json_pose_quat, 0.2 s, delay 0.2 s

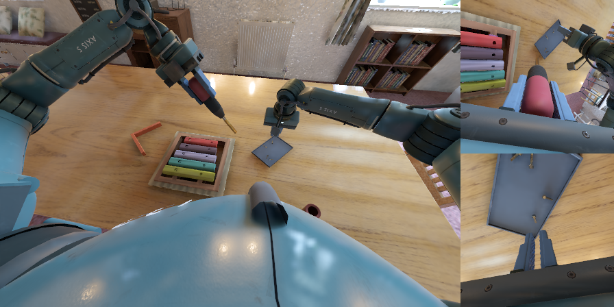R 569 -87 51, 22 -1 -97, 4 100 0, 10. L 470 149 252, 0 -57 -82, 0 -82 57, 35. Base. Camera 103 13 497, 59 11 -80, 18 -98 0
{"right": {"position": [0.569, -0.087, 0.051], "rotation": [0.113, 0.020, 0.993, -0.002], "gripper": 0.010}, "left": {"position": [0.470, 0.149, 0.252], "rotation": [0.301, 0.954, 0.002, 0.001], "gripper": 0.035}, "base": [0.000, 0.000, 0.000]}

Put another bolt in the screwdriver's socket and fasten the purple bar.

{"right": {"position": [0.567, -0.086, 0.047], "rotation": [0.113, 0.022, 0.993, -0.002]}, "left": {"position": [0.470, 0.149, 0.254], "rotation": [0.302, 0.953, 0.001, 0.001], "gripper": 0.000}}
